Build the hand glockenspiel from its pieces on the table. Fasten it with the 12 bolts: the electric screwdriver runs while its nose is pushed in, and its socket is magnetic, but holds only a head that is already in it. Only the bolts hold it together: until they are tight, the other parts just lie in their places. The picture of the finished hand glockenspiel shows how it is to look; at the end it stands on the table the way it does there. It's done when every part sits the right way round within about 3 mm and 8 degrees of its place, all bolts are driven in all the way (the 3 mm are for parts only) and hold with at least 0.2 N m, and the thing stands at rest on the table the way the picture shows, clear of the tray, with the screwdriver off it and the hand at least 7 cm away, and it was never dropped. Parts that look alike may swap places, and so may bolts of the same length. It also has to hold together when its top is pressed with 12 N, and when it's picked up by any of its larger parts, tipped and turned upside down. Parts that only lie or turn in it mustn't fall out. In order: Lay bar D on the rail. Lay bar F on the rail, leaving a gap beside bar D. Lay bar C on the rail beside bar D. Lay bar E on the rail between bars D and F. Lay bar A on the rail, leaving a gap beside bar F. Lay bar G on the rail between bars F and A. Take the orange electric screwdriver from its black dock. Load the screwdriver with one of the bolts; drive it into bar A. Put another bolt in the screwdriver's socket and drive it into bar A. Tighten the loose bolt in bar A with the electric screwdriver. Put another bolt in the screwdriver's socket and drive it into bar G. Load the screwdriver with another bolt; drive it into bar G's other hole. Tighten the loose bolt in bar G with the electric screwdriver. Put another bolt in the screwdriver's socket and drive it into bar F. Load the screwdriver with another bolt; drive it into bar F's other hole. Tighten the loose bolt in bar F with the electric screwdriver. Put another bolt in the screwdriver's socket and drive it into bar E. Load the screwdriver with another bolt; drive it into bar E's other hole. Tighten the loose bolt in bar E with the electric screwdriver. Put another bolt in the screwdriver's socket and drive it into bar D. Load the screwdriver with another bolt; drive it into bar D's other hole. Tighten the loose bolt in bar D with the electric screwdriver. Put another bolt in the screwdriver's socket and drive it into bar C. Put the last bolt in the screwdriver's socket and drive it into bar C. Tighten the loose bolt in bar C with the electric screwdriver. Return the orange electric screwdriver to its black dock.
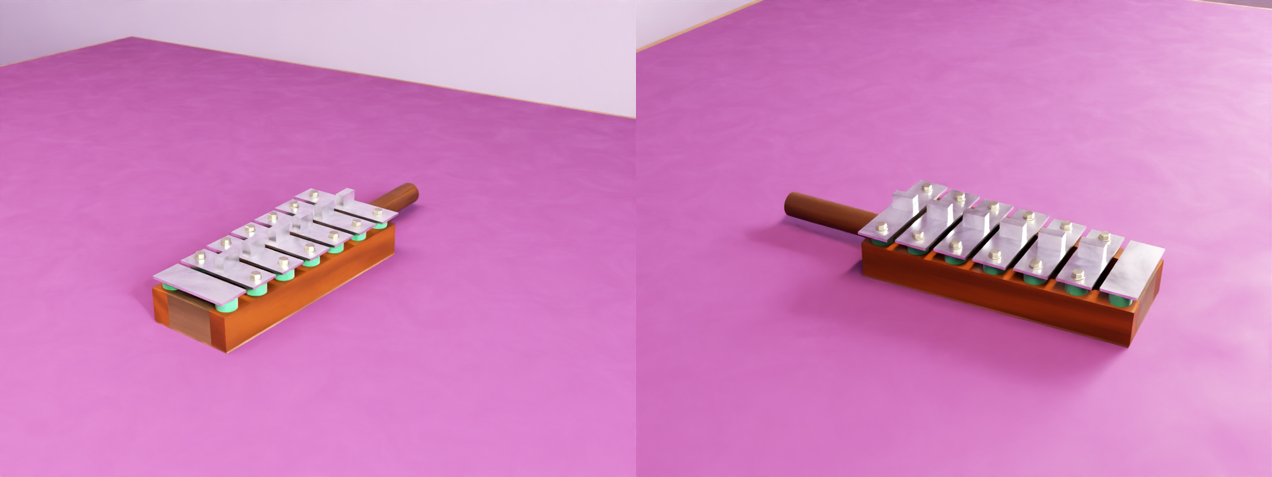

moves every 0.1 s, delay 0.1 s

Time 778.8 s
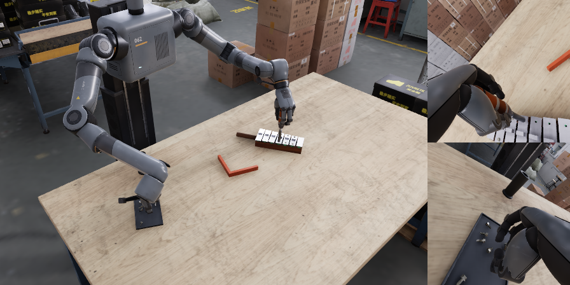C536 R440745479498600503485497599003t517533607i525560609m506544575r487540567e385670507 L572711573500600500468500595027t519476623i525434623m506432623r486457556e516675670

L502502500t498496500i500498501m500499501r500502509
L500502500t498501501i500496501m500497501r500503507
L500503500r500500503
L500504500t498501501r500500502
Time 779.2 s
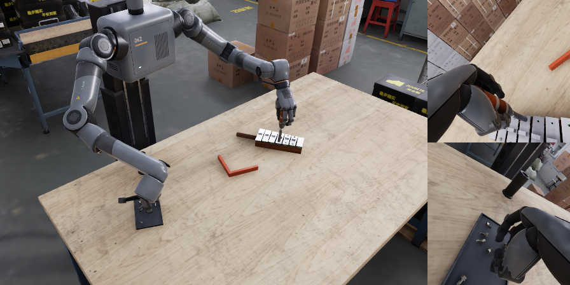C536 R440745479498600503485497599003t517533607i525560609m506544575r487540567e385670507 L572711573501600500467500595030t518477623i526430624m506430624r487460565e516675669

L500505500
hold
hold
Lt500498499i500501500m500501500
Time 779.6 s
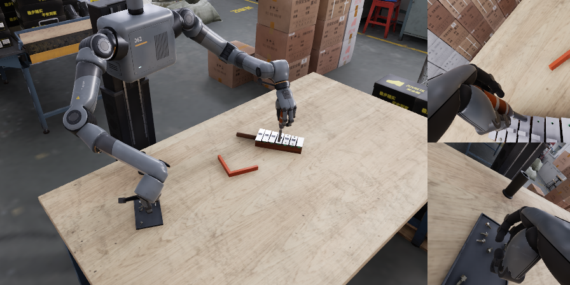C536 R440745479498600503485497599003t517533607i525560609m506544575r487540567e385670507 L572712573501600500467500595032t516478624i526429624m506429624r487460567e516675669

Li500504500m500505500
hold
Lt500499500i500504500m500505500
Lt501500500i500504500m500505500
Li500504500m500505500
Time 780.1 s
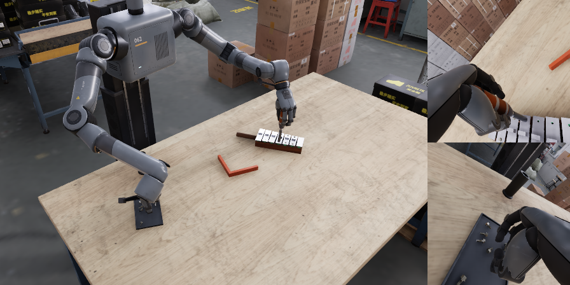C536 R440745479498600503485497599003t517533607i525560609m506544575r487540567e385670507 L572712573501600500467500595027t516478624i525434624m506434624r487460567e516675669

Li500504500m500499500
Lt500499500i500504500
Lt500495500i500501500m500503499
Lt501482496i500506498m500510497r500500498
